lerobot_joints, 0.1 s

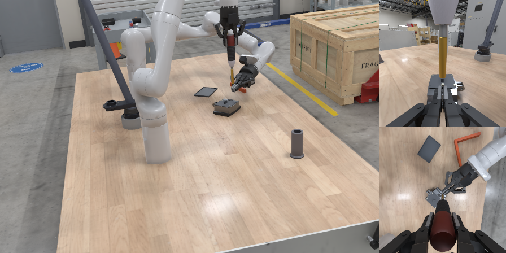R joints 45 31 3 67 -1 82 48, 445 32 294, 0 0 -100, 100 0 0, 33. L joints -14 91 -61 59 1 88 115, 462 44 82, -71 -66 -25, -68 73 -1, 2. Camera -45 -1741 753, 14 90 -41, 98 -20 -9
{"right_j1.pos": 44.6, "right_j2.pos": 31.3, "right_j3.pos": 2.8, "right_j4.pos": 66.5, "right_j5.pos": -1.4, "right_j6.pos": 82.4, "right_j7.pos": 47.9, "right_grip.pos": 39, "left_j1.pos": -14.3, "left_j2.pos": 91.0, "left_j3.pos": -61.5, "left_j4.pos": 59.2, "left_j5.pos": 0.5, "left_j6.pos": 88.2, "left_j7.pos": 115.4, "left_grip.pos": 2}

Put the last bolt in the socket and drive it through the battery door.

{"right_j1.pos": 44.6, "right_j2.pos": 31.3, "right_j3.pos": 2.7, "right_j4.pos": 66.7, "right_j5.pos": -1.4, "right_j6.pos": 82.2, "right_j7.pos": 47.9, "right_grip.pos": 28, "left_j1.pos": -14.3, "left_j2.pos": 91.0, "left_j3.pos": -61.5, "left_j4.pos": 59.3, "left_j5.pos": 0.5, "left_j6.pos": 88.2, "left_j7.pos": 115.4, "left_grip.pos": 0}
